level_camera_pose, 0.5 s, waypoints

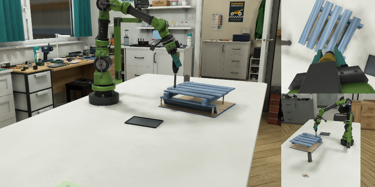R 195 206 1474, 43 90 2, -1 3 -100, 41. Camera 430, 0 24 97, 100 0 0
R549552618543590502499503400041

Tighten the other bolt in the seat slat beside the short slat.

R549554619542591501498502400020
